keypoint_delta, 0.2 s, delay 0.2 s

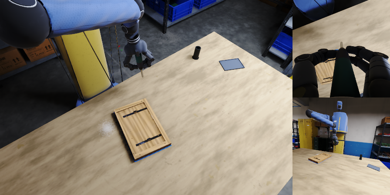R -28 750 762, 15 99 3, 96 -15 25, 21, tips 0 -22 157, 15 21 159, -15 21 159. Base. Camera 954, 0 80 60, 100 -1 0

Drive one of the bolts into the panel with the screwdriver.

R451513450579486511549477497t500515492i500489496m500486493 B500500500
